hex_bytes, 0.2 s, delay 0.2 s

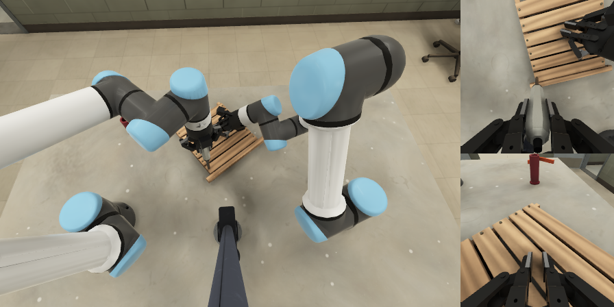R -62 792 520, -77 63 6, 8 -1 100, 15. L -86 625 342, 1 100 0, 90 -1 43, 27. Camera 844, 0 89 45, 100 0 0

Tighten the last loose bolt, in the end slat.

800800800800800800D308117FE813800800800CDA
